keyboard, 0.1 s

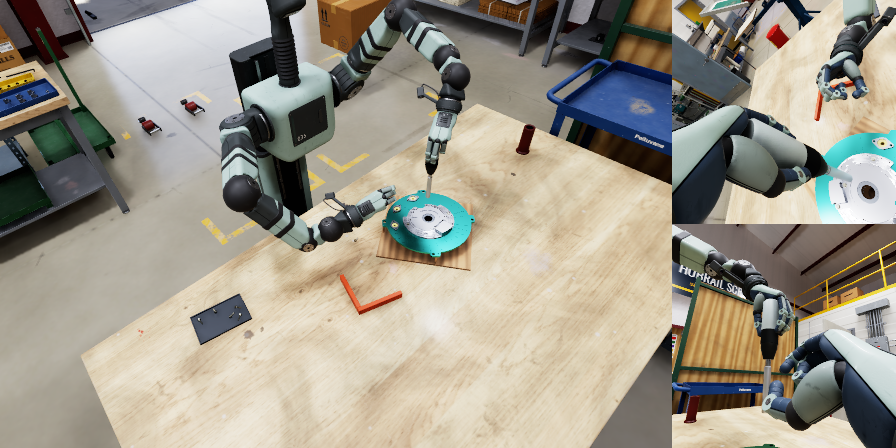R 98 779 868, 67 23 70, 59 -74 -32, 5, tips 14 27 91, 15 52 91, 5 37 62, -9 34 56. L 211 687 896, -5 100 -3, 35 4 93, 27, tips 13 -19 104, 20 -59 106, 5 -58 105, -8 -36 47. Base. Camera 983, -5 72 69, 100 7 0

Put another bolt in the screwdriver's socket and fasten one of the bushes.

R> a2 k4 q1 l1 x1 L> d3 f4 w1 x15
